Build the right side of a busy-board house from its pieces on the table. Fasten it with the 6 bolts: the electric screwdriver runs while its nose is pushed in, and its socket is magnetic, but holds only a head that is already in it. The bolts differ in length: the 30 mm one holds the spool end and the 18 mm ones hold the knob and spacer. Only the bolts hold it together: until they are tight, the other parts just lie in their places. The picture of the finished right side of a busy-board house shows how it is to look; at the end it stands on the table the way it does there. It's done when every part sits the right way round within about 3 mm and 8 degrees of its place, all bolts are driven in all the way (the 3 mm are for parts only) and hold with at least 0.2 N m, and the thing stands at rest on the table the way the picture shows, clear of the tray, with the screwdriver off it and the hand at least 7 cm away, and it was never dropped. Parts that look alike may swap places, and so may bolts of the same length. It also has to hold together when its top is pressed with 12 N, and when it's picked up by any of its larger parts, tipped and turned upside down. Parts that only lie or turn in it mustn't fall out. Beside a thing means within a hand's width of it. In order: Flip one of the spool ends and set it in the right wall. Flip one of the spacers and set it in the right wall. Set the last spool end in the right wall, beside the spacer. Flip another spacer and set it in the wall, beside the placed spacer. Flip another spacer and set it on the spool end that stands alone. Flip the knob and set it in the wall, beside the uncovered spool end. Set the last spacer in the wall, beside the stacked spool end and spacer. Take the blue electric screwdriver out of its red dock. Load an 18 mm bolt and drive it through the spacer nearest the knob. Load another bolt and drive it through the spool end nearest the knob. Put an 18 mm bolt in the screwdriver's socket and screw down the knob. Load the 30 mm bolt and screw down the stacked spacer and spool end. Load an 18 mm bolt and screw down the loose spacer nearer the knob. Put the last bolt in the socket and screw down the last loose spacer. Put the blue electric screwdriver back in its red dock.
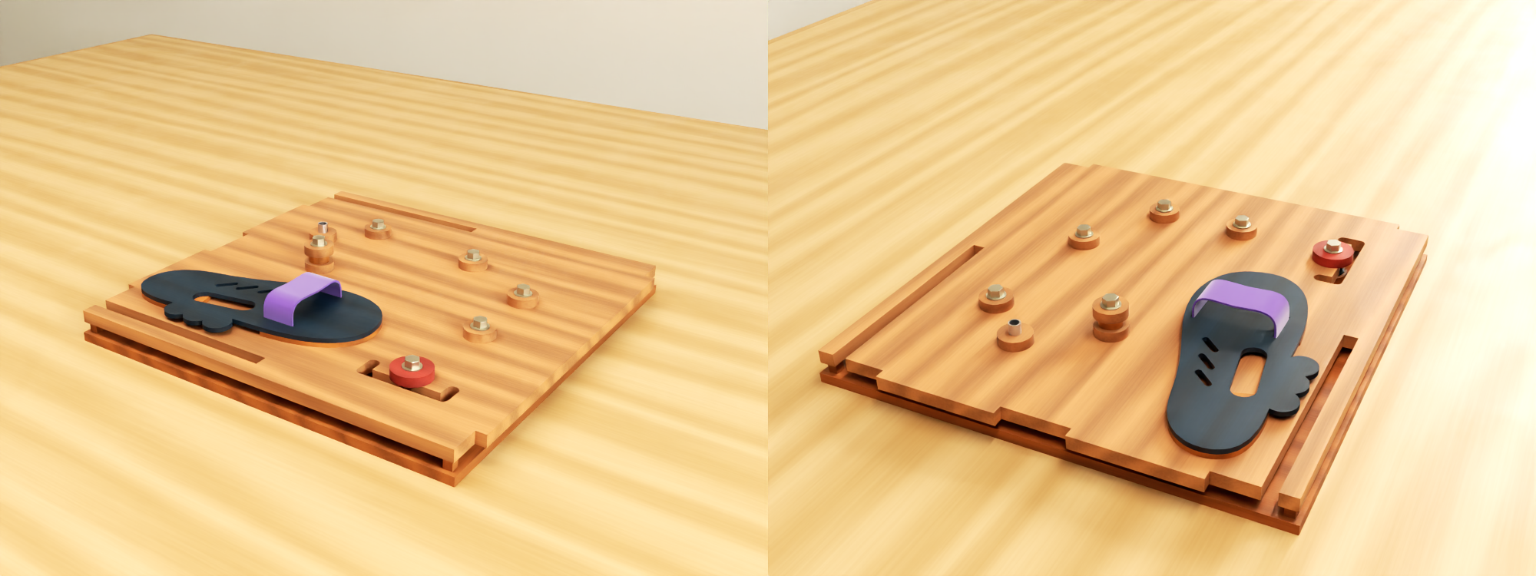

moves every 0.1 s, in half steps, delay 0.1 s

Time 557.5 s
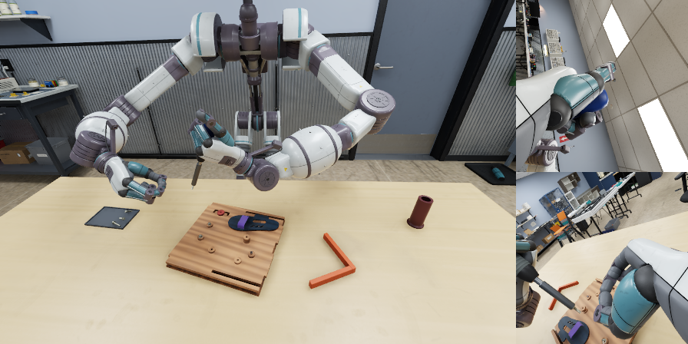C532 R434591376583553518520500402000t525547631i528570633m509554588e344570498 L457546390437434541544514589000t586383598i531458589m507459573e597563446

R496524504486484529500i499502501 L498590552506482471500e545530547
R498522504486484529500 L499582542506484473500
R498524504486486529500 L498572528503490482500
R498526504486486529500 L499558514501494490500
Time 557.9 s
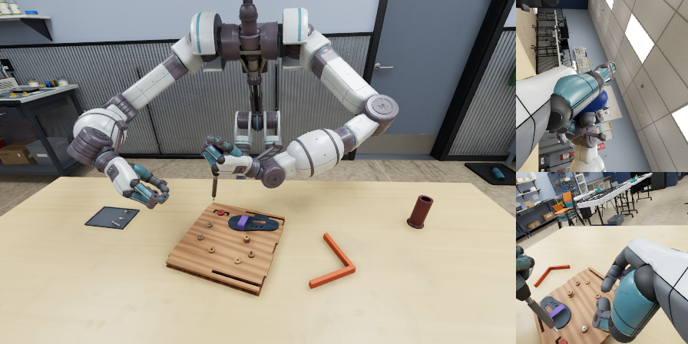C532 R433597377568571520532496405002t524542634i527574635m509555592e344567495 L456566400421446529534501594000t586383598i531458589m507459573e604570455

R496526504486486529500 L498546506
R498526506486486527500 L498536502
R498526506486486527500 L500520500
R498526506484486529500e495484492 L500510502
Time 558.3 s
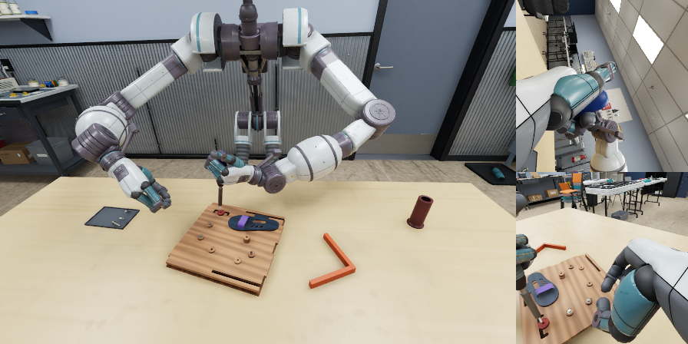C532 R431604378549585517543494410002t524542634i527575635m509555592e344565494 L455576401419447527532500595000t586383598i531458589m507459573e603574456

R499526508484486529500
R499526508486486529500
R498528506486486529500
R498528506486486529500
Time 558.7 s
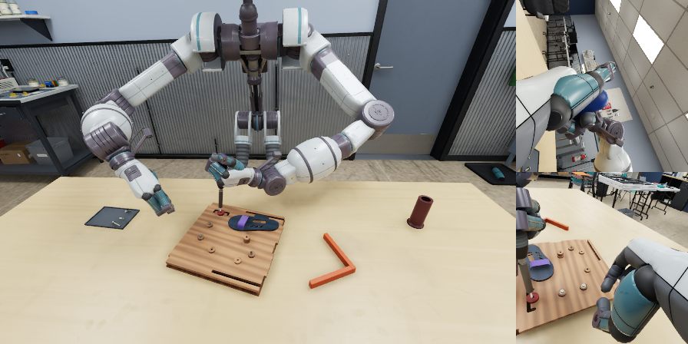C532 R430610379528595511553494416002t524542634i527575635m509555592e343563492 L455576401419447527532500595000t586383598i531458589m507459573e603574456

R501530508486486529500
R501530508486486527500 L500498500
R501532508488488525500
R498538506491490519500
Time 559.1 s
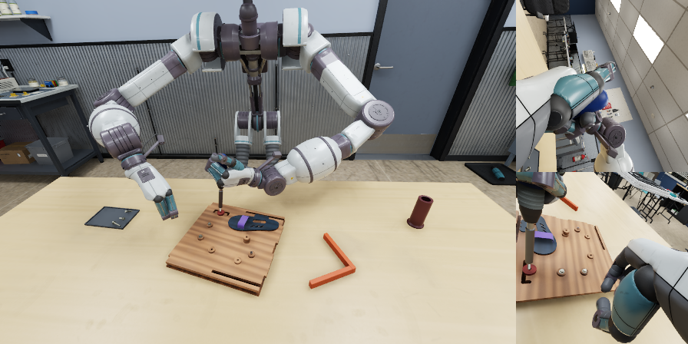C532 R429617380507600503563498422002t524542634i527575635m509555592e344563491 L456576401419447527532500595000t586383598i531458589m507459573e603574456

R498538502495494510500
R500532502
R500516502
R500504500
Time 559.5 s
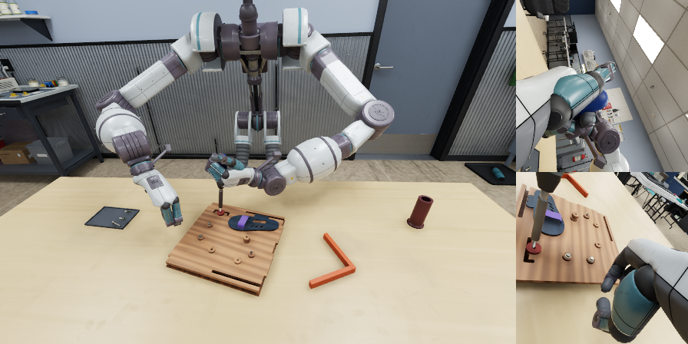C532 R428624380500600500566500424002t524542634i527575635m509555592e345565492 L455576401419447527532500595000t586383598i531458589m507459573e603574456

hold
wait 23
L500500500
hold
L500502498
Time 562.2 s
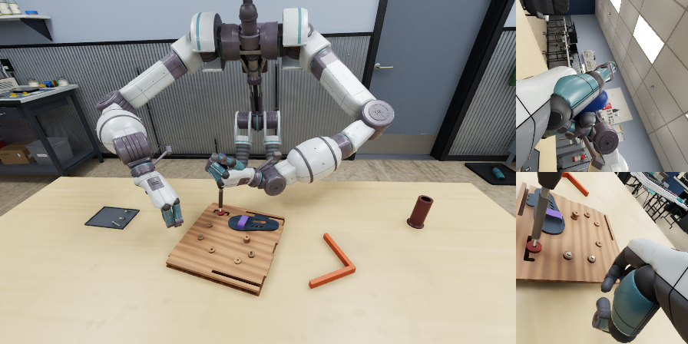C532 R428624380500600500565500424002t524542634i527575635m509555592e345565492 L456577401419447527532500595000t586383598i531458589m507459573e603574456

L502504498
hold
L500502502
hold
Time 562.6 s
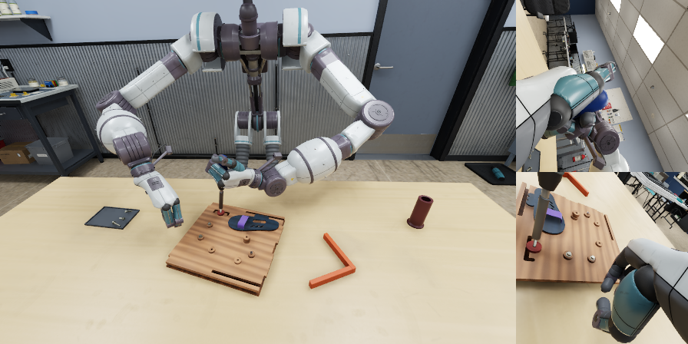C532 R428624380500600500565500424002t524542634i527575635m509555592e345565492 L456577401419447527532500595000t586383598i531458589m507459573e602574456

L500502500
hold
L502500500
hold
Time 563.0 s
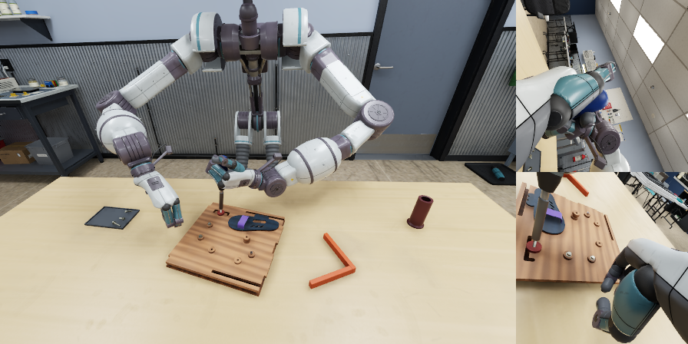C532 R428624380500600500565500424002t524542634i527575635m509555592e345565492 L456578401419447527532500595000t586383598i531458589m507459573e602574456

L502500500
L502500500
hold
L500500498
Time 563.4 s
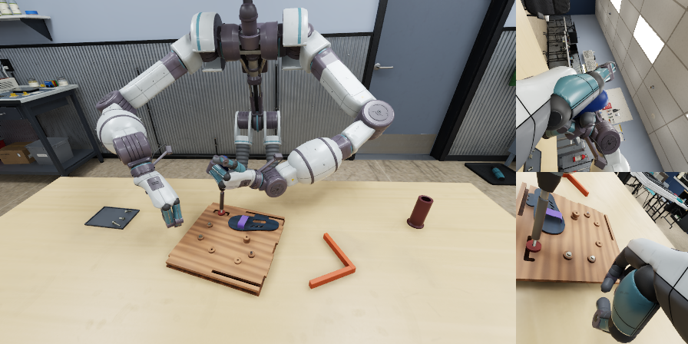C532 R428624380500600500565500424002t524542634i527575635m509555592e345565492 L456578400419447527532500595000t586383598i531458589m507459573e603574457

hold
L500500500
L498500502
hold
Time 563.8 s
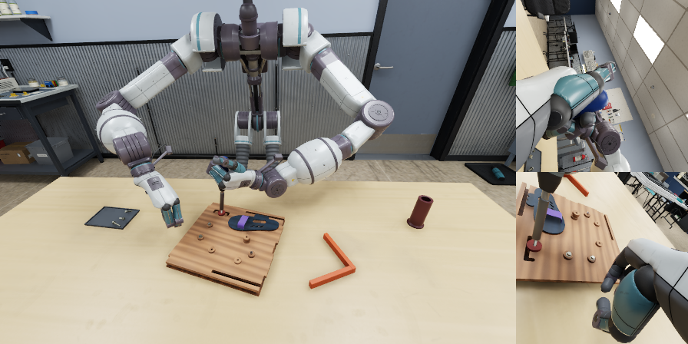C532 R428624380500600500565500424002t524542634i527575635m509555592e345565492 L456578400419447527532500595000t586383598i531458589m507459573e602574456

L496500502
L496502500
hold
L500502500
